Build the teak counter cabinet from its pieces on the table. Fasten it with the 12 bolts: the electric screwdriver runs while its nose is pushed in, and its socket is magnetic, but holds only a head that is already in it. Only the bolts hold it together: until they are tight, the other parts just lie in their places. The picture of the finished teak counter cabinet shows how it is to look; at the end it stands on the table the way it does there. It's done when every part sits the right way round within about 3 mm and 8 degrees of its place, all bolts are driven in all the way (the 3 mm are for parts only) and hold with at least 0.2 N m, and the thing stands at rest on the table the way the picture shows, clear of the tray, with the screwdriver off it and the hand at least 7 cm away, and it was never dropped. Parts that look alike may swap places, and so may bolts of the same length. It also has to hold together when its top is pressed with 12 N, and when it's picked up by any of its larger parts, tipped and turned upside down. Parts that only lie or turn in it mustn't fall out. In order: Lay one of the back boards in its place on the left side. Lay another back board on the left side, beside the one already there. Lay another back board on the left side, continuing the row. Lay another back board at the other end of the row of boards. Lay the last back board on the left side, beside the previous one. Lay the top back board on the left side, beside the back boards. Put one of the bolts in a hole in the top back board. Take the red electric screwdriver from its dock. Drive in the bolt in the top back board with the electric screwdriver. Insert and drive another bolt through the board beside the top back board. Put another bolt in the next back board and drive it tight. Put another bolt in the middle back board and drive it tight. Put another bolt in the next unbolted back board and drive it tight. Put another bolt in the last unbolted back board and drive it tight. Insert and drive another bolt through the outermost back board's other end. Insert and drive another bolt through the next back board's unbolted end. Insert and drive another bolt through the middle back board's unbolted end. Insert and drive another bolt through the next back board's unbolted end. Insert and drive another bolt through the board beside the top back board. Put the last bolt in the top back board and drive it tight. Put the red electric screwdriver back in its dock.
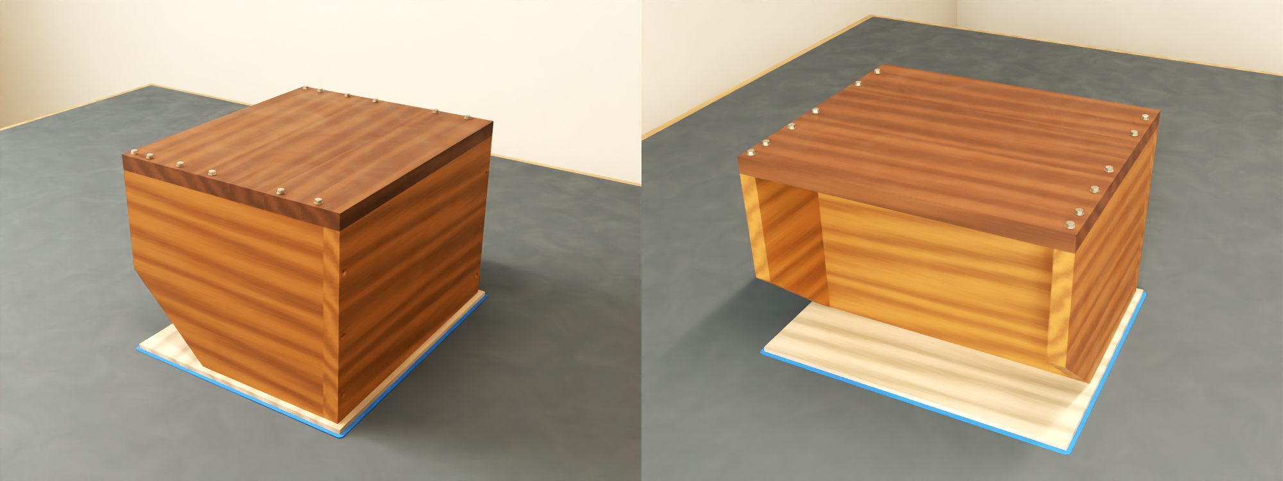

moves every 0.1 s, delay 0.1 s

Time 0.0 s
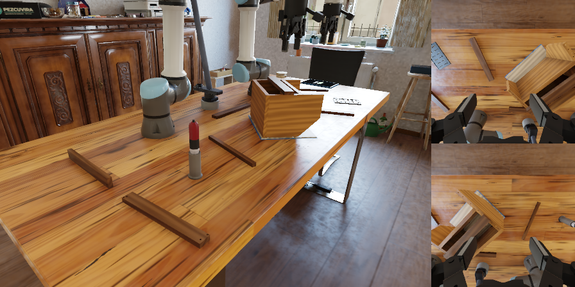C525 R565528506500600500435500424085 L625528582500600500435500424085

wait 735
L499501500500501500470
L495503502500502500500
L490507504500505500500
L484512507500508500500
L478516509500511500500
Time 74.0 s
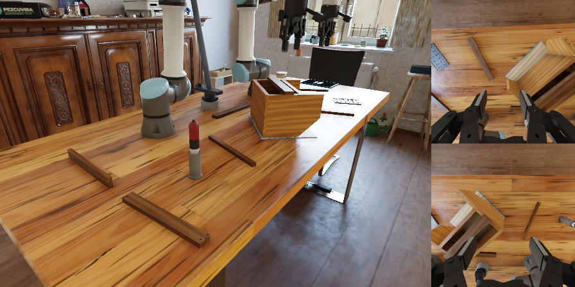C525 R565528506500600500435500424085 L622531583500600500431500428055

L471519510500515500500
L465522511500517500500
L463524513500518500500
L463525513499518500500
L462526514499519500500
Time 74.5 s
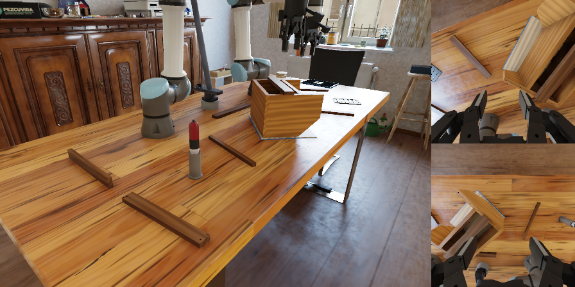C525 R565528506500600500435500424085 L605543589500600500413500451055

L462525514500519500500
L462526513500518500500
L463526513500518500500
L463527513500518500500
L463527512500518501500
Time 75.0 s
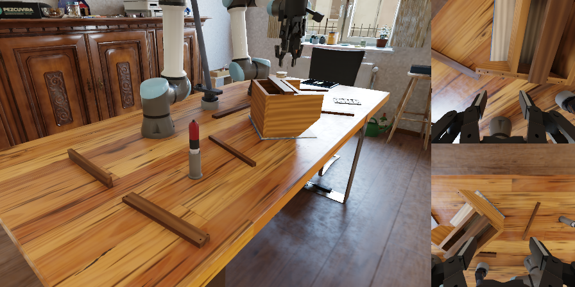C525 R565528506500600500435500424085 L584557596501600500401501484055

L463525513500519501500
L462524514499519501500
L462525514499518500500
L463526514500518500500
L463525515500518501500
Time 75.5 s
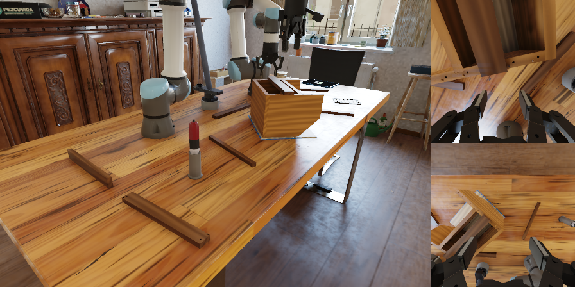C525 R565528506500600500435500424085 L566570603501600500401501515055

L464524514500518501500
L464524513500518500500
L463525513500519500500
L464525513499518501500
L467523513499517501500
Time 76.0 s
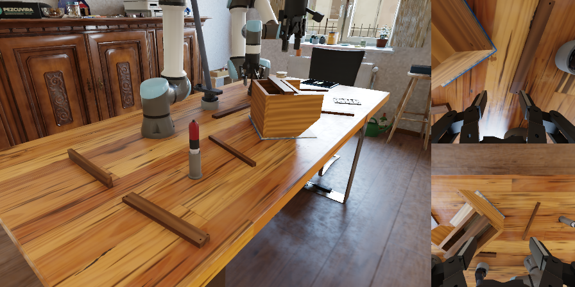C525 R565528506500600500435500424085 L544585611501600500414501551055

L471520512500515501500
L476517509500512501500
L484512506500508501500
L491507503500504501500
L496504501500502501500
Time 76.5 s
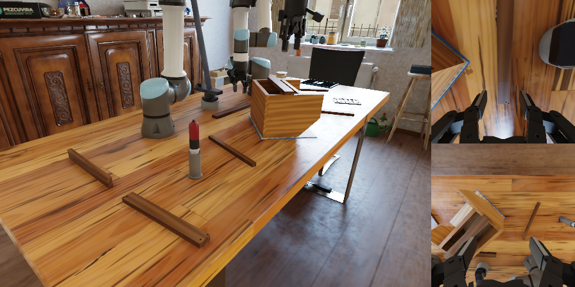C525 R565528506500600500435500424085 L531594616501600500428501569055

L499501500
hold
hold
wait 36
L500501500500500500503
L500504500
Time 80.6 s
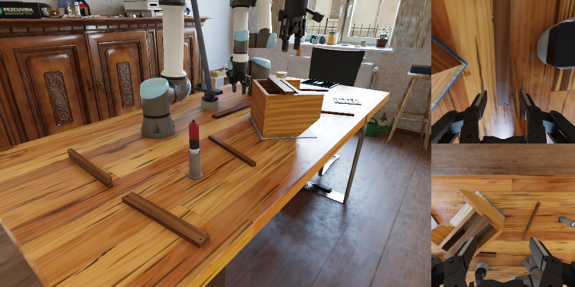C525 R565528506500600500435500424085 L531594616500600500428500570055

L500509500500500500495
L501517500
L501523500
L501527501
L502528502499499501500
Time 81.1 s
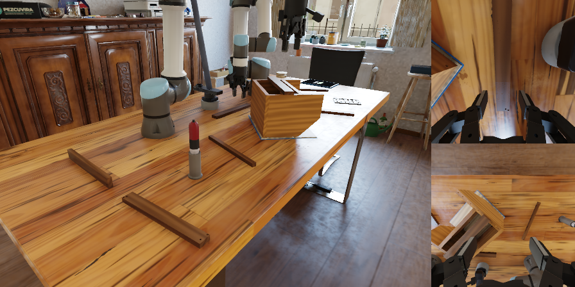C525 R565528506500600500435500424085 L531601616500600500428500570054

L501525502
L500521501
L500517500
L500512499
L500508500
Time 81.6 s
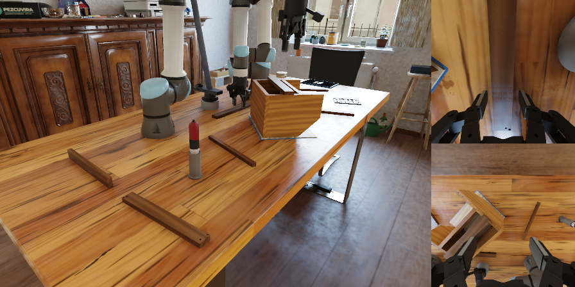C525 R565528506500600500435500424085 L532614617499600500428500569054

L500505500
hold
hold
L500500500500500500460
L500500500500500500460
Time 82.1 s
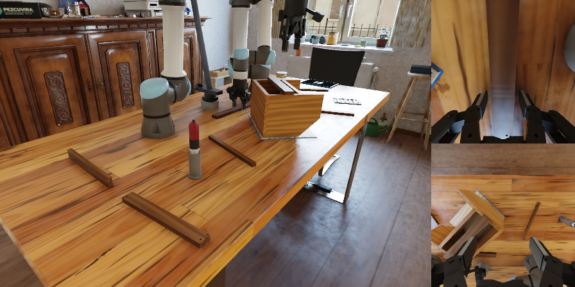C525 R565528506500600500435500424085 L532616617499600499428500569054

L500500500500500500460
L500500500500500500490
L500500500500500500490
L500500500500500500490
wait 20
R500500501501499500470 L500498500
R499499502502498500500 L500495500
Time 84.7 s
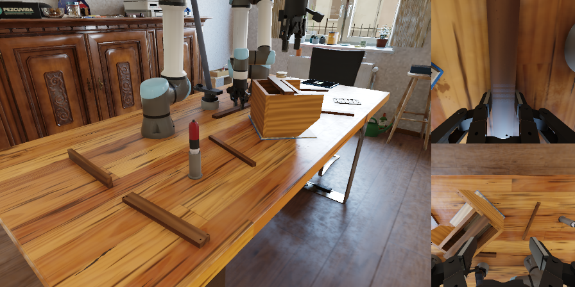C525 R565528506500600500435500424085 L532616617500600500428500569036

R498498503504497501500 L500489500
R498497505506495501500 L501482499498501499500
R498496507509492502500 L502475497496503498500
R497495509512490502500 L504467495494504497500
R497495510513489502500 L506461493491505496500
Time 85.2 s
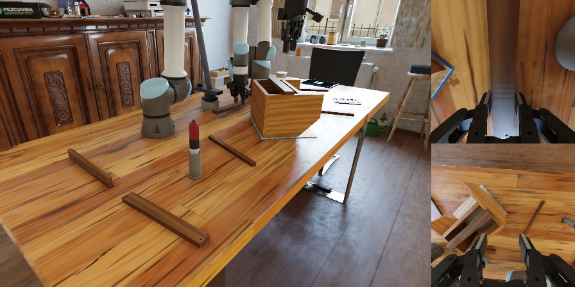C525 R564527508498600509442506419055 L532609616501600496429503570036

R496494510514489502500 L508456491488507495500
R496494510514489502500 L508453490487508494500
R497494510515489502500 L507451489486508493500
R497495510515489501500 L507451489485508492500
R496494511515489500500 L507451489485509491500
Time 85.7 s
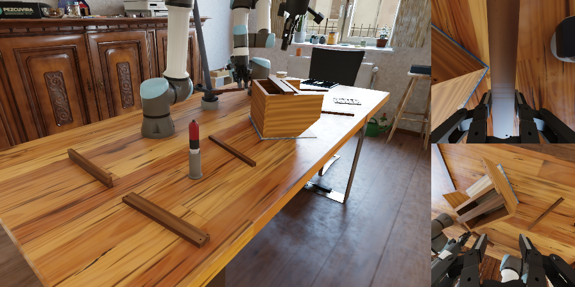C525 R562524513492595530457524413055 L535588612507597477438522575036

R495494512515489500500 L508450490486509491500
R496494511515489499500 L507452491486508491500
R496494511516490499500 L507452490485507490500
R496493510516491499500 L508453489486507490500
R496493510516491498500 L509451489486507490500
